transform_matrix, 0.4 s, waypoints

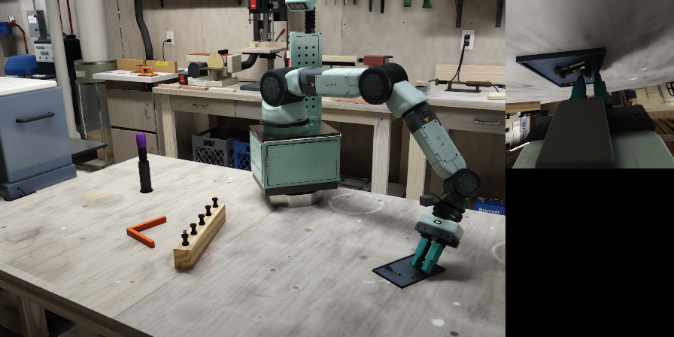R 578 146 26, 31 -60 -74, 89 46 0, 19. Camera 1541 -449 627, -93 19 -31, 21 98 -3
matrix: -0.340 0.888 0.310 0.578 0.656 0.459 -0.598 0.146 -0.674 0.000 -0.739 0.026; gripper: 0.019

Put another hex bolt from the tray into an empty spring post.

matrix: -0.340 0.888 0.309 0.578 0.656 0.460 -0.599 0.146 -0.674 0.000 -0.739 0.025; gripper: 0.000
